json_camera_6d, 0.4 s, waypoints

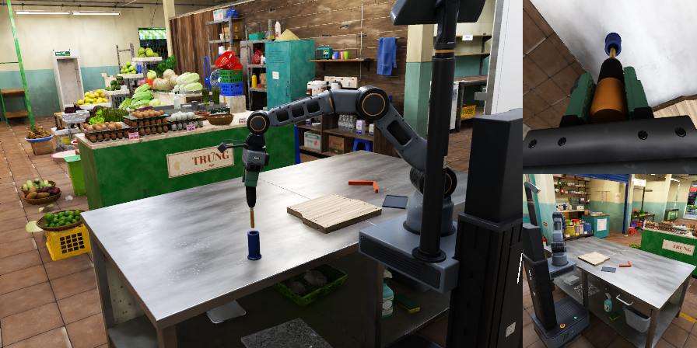R -37 22 1314, -16 96 24, -21 -27 94, 32. Base. Camera 1415, -4 -96 -28
{"arm": {"position": [-0.037, 0.022, 1.314], "rotation": [-0.965, -0.097, -0.244, -0.210, -0.272, 0.939], "gripper": 0.032}, "base": [0.000, 0.000, 0.000]}

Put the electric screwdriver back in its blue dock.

{"arm": {"position": [-0.035, 0.044, 1.322], "rotation": [-0.967, -0.097, -0.235, -0.202, -0.270, 0.941], "gripper": 0.000}, "base": [0.000, 0.000, 0.000]}
